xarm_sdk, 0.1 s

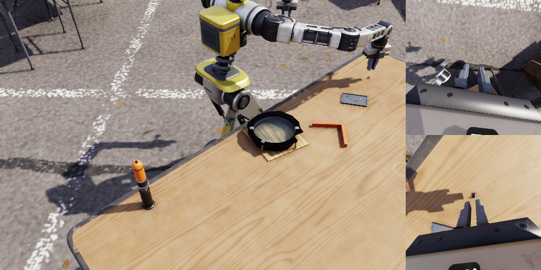R 509 -436 67, -1 3 -100, 91 -40 -3, 12. L 532 161 91, 1 2 -100, 62 -79 -1, 22. Base. Camera -1033 -1288 1188, 39 62 -68, 80 -59 -8
right.set_servo_cartesian([509.4, -435.7, 67.1, -178.4, -1.5, 66.1])
right.set_gripper_position(95)
left.set_servo_cartesian([531.6, 160.6, 91.1, -179.6, -0.9, 38.1])
left.set_gripper_position(167)
base.move(0.0, 0.0, 0.0)

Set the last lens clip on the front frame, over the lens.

right.set_servo_cartesian([512.4, -444.3, 52.1, -179.7, -0.6, 65.0])
left.set_servo_cartesian([531.6, 160.7, 91.7, -179.6, -0.9, 38.1])
